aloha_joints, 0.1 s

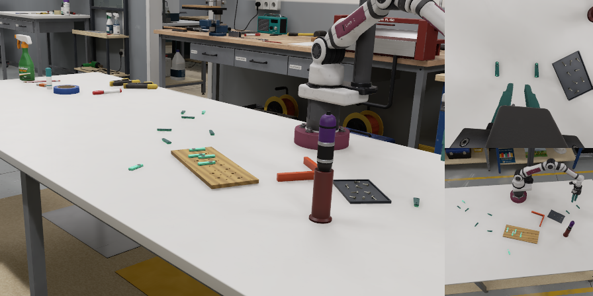R joints -73 52 66 -27 69 37, 183 504 871, 15 4 -99, 37 -93 2, 24. Camera 1346 1030 1213, -64 -71 -27, -75 66 2
[-1.280, 0.899, 1.149, -0.477, 1.197, 0.646, 0.29]

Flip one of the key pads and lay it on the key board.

[-1.322, 1.038, 0.983, -0.484, 1.200, 0.664, 0.29]
